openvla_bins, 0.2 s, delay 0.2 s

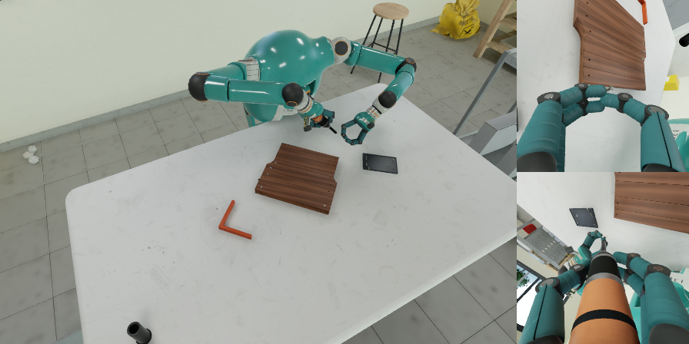R 246 -190 1183, 59 24 77, -80 6 59, 25, tips 0 -22 145, 12 22 146, -12 20 145. L 372 -134 1358, -65 69 30, -76 -61 -23, 0, tips 0 5 129, 12 -4 130, -12 -4 129. Base. Camera 1065, -1 -64 -77

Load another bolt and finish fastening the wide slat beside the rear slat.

135 131 136 128 128 128 21 128 128 128 128 128 128 128 128 128 128 128 128 128 128 128 0 128 128 128 128 128 128 128 128 128 128 128 128
